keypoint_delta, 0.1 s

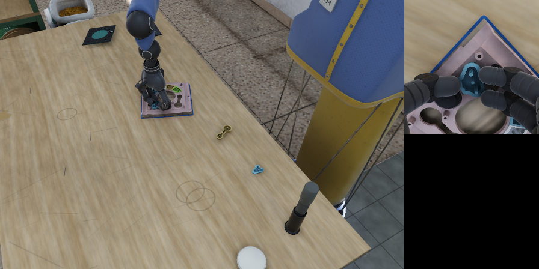R -179 902 963, 0 100 0, -73 0 69, 22, tips 0 -25 159, 15 17 160, -15 22 160. Base. Camera 1696, 1 75 66, 100 -1 0

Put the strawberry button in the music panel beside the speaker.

R501502500489499511510499491t500503498i500498499m500498499 B500500500
